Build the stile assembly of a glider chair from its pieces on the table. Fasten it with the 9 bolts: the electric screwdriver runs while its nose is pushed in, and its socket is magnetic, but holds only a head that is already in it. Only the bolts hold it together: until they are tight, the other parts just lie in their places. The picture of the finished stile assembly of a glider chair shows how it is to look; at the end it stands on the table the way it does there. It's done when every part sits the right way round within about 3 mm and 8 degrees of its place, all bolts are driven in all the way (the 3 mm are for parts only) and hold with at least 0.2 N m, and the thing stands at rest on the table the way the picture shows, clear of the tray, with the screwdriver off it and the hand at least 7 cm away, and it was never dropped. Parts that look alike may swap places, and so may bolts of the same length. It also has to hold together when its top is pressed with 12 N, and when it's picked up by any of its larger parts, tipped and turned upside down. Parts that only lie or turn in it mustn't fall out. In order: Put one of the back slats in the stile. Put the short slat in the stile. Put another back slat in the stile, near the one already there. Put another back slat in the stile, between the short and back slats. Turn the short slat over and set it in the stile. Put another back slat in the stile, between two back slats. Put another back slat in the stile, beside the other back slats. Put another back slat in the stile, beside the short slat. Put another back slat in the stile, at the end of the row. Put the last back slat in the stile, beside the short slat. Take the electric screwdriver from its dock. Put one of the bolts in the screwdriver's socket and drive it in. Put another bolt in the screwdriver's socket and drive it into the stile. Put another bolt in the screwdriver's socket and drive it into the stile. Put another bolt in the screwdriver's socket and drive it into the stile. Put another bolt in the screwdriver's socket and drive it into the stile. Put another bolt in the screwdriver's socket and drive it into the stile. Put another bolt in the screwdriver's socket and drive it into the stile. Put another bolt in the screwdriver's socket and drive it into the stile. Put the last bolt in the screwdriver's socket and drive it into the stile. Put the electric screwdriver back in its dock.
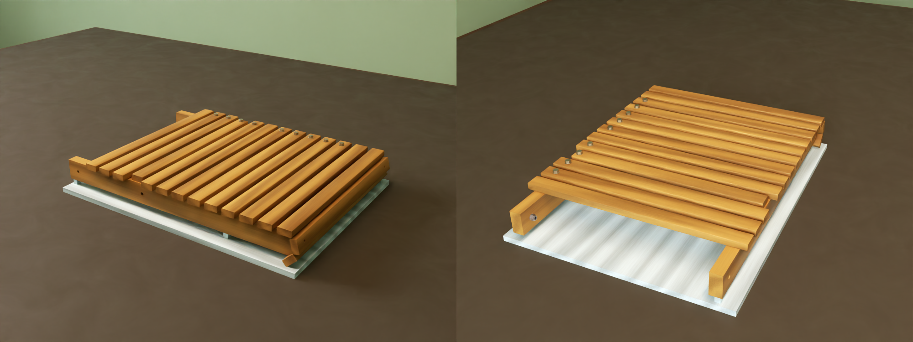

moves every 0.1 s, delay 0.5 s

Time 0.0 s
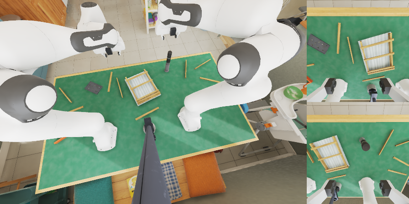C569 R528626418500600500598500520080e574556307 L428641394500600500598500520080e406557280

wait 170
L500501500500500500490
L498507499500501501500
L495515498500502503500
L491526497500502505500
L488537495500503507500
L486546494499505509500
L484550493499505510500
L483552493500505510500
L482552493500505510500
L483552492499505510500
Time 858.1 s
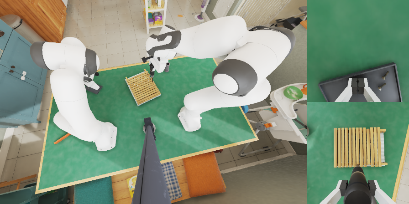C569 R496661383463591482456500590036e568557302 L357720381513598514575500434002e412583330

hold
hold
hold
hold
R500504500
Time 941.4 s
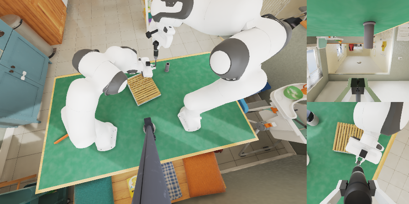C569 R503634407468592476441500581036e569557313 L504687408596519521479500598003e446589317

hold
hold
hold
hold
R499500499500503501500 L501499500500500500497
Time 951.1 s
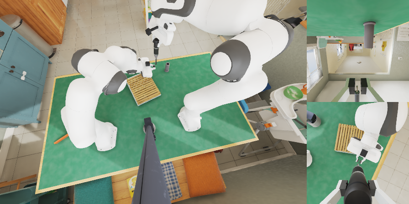C569 R503628405469592476441501581036e570557311 L502686407596519521479500598011e444587317

R498523459500500500500 L452482488500502515500
R499520464 L451485487499502516500
R498518469 L449487487499502516500e470478478
R498517478 L449490487499502516500
R499517487 L449493487499503516500
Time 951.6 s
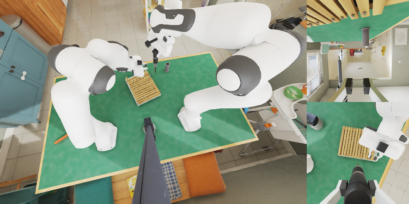C569 R502639387468592476441500581036e572557298 L481678402592535520480496598019e433574309

R501513494 L448496486499503516500
R501510498 L447499486499503517500
R500505500 L447502487499502517500
L447505487499503516500
R500498500500500501500 L447509487499503516500
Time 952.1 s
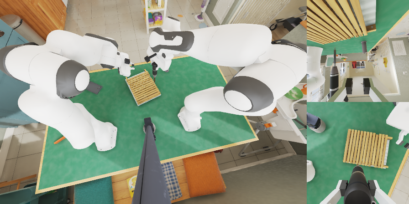C569 R501650373468592477441500581036e575559289 L454672395579559517485492599019e416563298

L447512487499503516500
L448514488499503516500
L449516488498502516500
L450519487498503516500
L450521487498503515500
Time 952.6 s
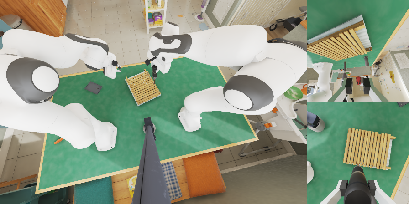C569 R501653373467592476441500581036e574558290 L426674388560579512493490599019e400559290

L451524487498503515500
L452526487498503515500
L453528488498502514500e526507525
L454530488498502514500
R500499501 L456531489498503514500
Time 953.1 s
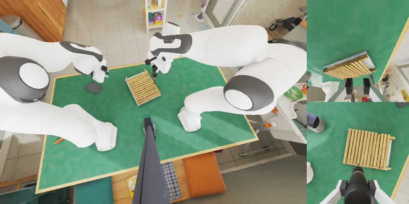C569 R501653372467591476441500581036e575558290 L399683381537592507501492600019e396559290

L458531490498503513500
L463528491498502511500
L470525493498501509500
L481524495499501506500
L490523498500500504500
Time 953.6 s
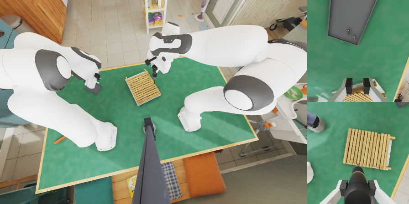C569 R501653373467591476441500581036e574558290 L375698374514599503508496600019e408563303

L496519499500500502500
L499514499
L500507500
hold
hold
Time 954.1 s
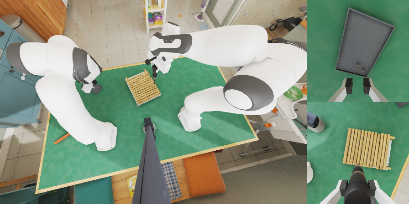C569 R501653373467591476441500581036e574558290 L362711371501600500511500599019e414573319

hold
hold
hold
hold
hold
hold
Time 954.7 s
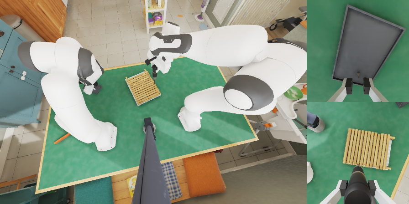C569 R501653373467591476441500581036e574558290 L361715371500600500511500599019e414576322

hold
hold
hold
hold
hold
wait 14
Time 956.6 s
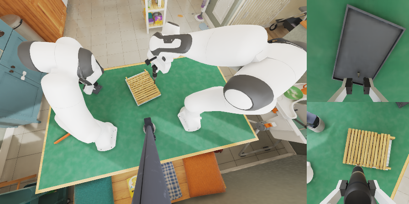C569 R501653373467591476441500581036e574558290 L361715371500600500511500599019e414576322

hold
hold
hold
hold
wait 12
L500501500500500500497
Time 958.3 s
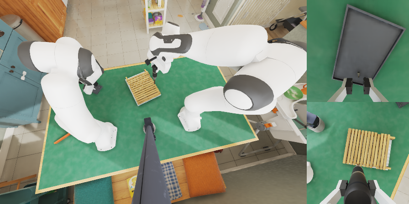C569 R501653373467591476441500581036e574558290 L361715371500600500511500599019e414576322

L500506500500500500496
L500510501500500500509
L501510501500500500497
L501508501
L501506500500500500497
L500504500
L499503501
hold
L500501500500500500497
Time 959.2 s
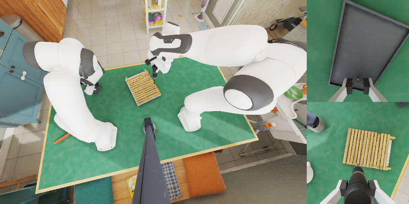C569 R501653373467591476441500581036e574558290 L362719371500600500511500599012e414579325

hold
hold
hold
hold
hold
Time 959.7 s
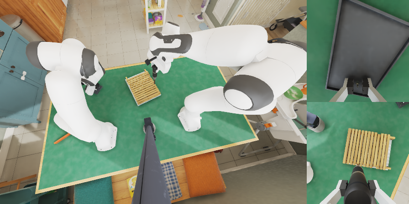C569 R501653373467591476441500581036e574558290 L362720372500600500511500599015e413580327

hold
L500500500500500500504
hold
hold
L500500500500500500497
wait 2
L500500500500500500497
hold
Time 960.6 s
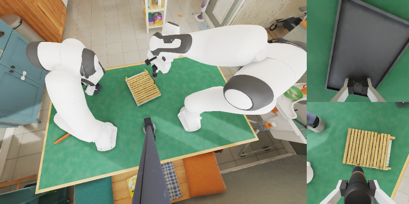C569 R501653373467591476441500581036e574558290 L362721372500600500511500599016e413580327

L500500500500500500497
hold
hold
hold
hold
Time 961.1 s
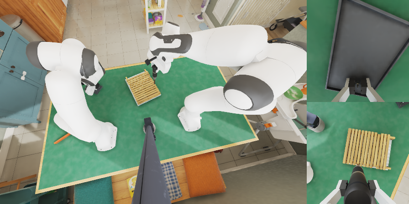C569 R501653373467591476441500581036e574558290 L362721372500600500511500599010e413580327

L500500500500500500496
hold
hold
L500500500500500500509
hold
hold
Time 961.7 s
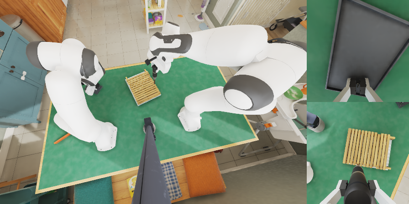C569 R501653373467591476441500581036e574558290 L362721372500600500511500599006e413580327

hold
hold
hold
hold
hold
hold
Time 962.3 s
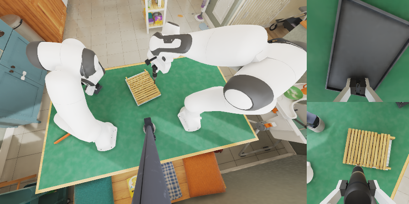C569 R501653373467591476441500581036e574558290 L362721372500600500511500599006e413580327

hold
hold
hold
hold
hold
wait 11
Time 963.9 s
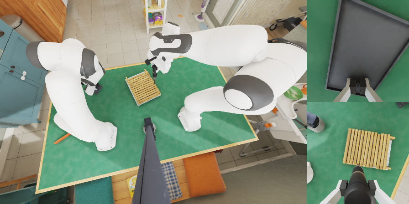C569 R501653373467591476441500581036e574558290 L362721372500600500511500599006e413580327

hold
hold
hold
hold
hold
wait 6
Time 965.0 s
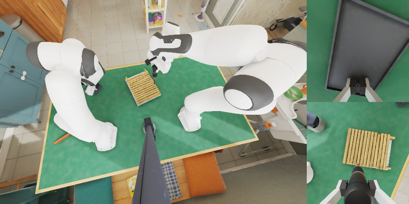C569 R501653373467591476441500581036e574558290 L362721372500600500511500599006e413580327

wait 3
L500497500
L500491500
L500485500
L499480499
L499471499
L499459499e499475464
L498466498
L497493495
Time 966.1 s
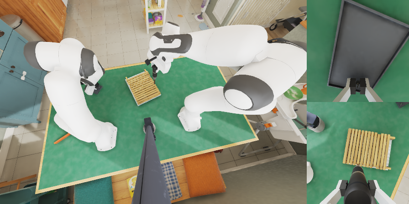C569 R501653373467591476441500581036e574558290 L362717371500600500511500599006e414577324

L496518495
L497532497
L498533498
L499526498
L499517499
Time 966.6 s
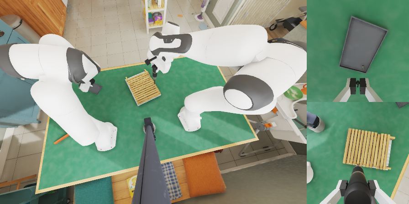C569 R501653373467591476441500581036e574558291 L360704370500600500511500599006e412568312

L500512499
L500509499
L500505500
L500502500
L500501500
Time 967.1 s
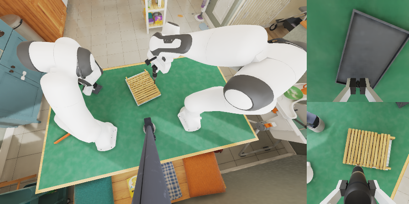C569 R501653373467591476441500581036e574558290 L359718369500600500511500599006e412577324

L500501500
hold
hold
hold
hold
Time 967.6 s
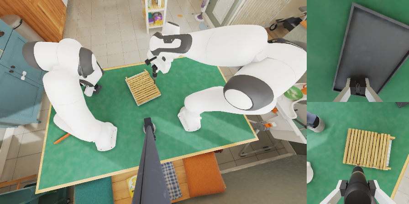C569 R501653373467591476441500581036e574558290 L360720369500600500511500599006e412579326

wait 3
L500500500500500500515
L500500500500500500506
hold
hold
L500499500
L500494500500501500500
L500490500500503500500
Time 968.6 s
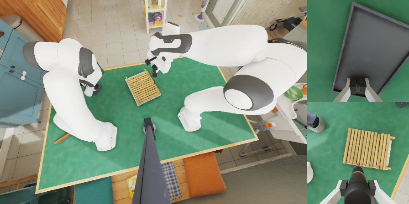C569 R501653373467591476441500581036e574558290 L360721369500600500511500599006e412579326

L500490500500507500500
L501492500500512500504
L501491500500516500500
L500491500500518500497
L500491500500519500500
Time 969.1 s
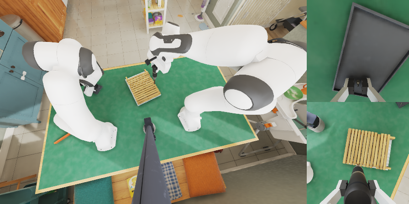C569 R501653373467591476441500581036e574558290 L360719369500600500512500599012e412577324

L501492500500519500500e499494492
L501492500500519500500
L501493500500519500500
L501493500500519500500
L502494500500519500500
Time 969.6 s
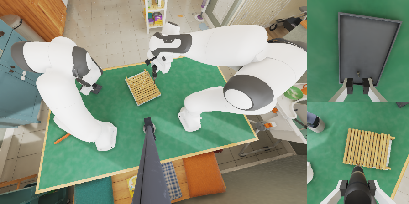C569 R501653373467591476441500581036e574558290 L360714369500600500538500593013e409573320

L501494500500519500504
L500494500500519500500
L501495500500519500500
L501495500500518500497
L501496500500518500500
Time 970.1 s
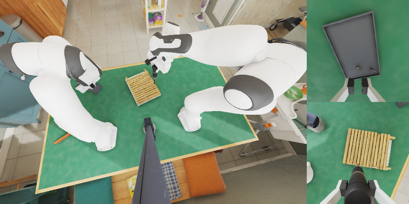C569 R501653373467591476441500581036e574558290 L361710369500600500569500573013e407570316

L501496500500519500500
L501497500500519500500
L501497499500519500500
L501498500500519500500
L501498500500519500500
